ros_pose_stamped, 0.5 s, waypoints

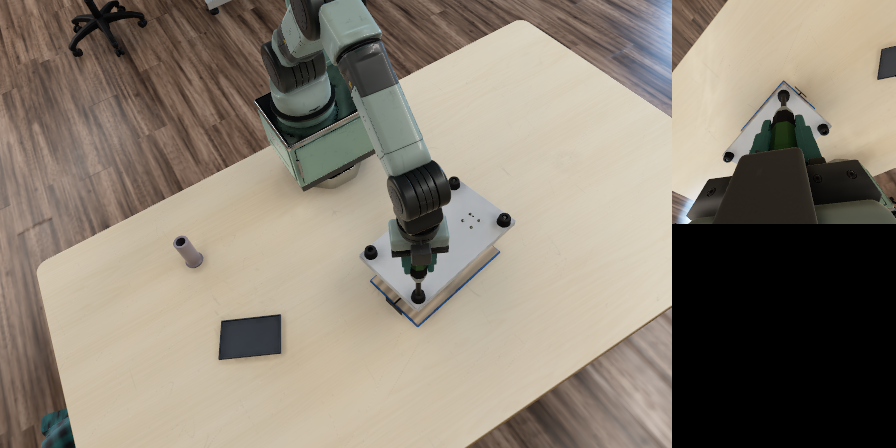R 540 -67 280, 1 0 -100, -47 -88 -1, 32. Camera 894 -322 1084, -53 18 -83, 49 86 -13
pose: {position: {x: 0.5403, y: -0.0673, z: 0.2798}, orientation: {x: -0.970, y: 0.242, z: -0.003, w: 0.003}}
gripper: {position: 0.0316}

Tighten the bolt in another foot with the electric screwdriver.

pose: {position: {x: 0.5391, y: -0.0673, z: 0.2748}, orientation: {x: -0.970, y: 0.241, z: 0.000, w: 0.001}}
gripper: {position: 0.0000}
